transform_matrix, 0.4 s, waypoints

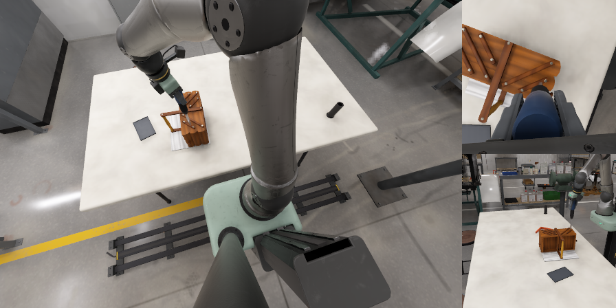R 459 200 350, 9 -22 -97, -93 -37 0, 34. Base. Camera -10 134 802, 39 -11 -91, -28 -96 0
matrix: 0.365 -0.927 0.086 0.459 -0.902 -0.375 -0.215 0.200 0.232 0.001 -0.973 0.350; gripper: 0.034
base: 0.000 0.000 0.000

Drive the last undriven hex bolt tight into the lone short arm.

matrix: 0.388 -0.917 0.092 0.458 -0.892 -0.399 -0.213 0.200 0.232 0.001 -0.973 0.348; gripper: 0.024
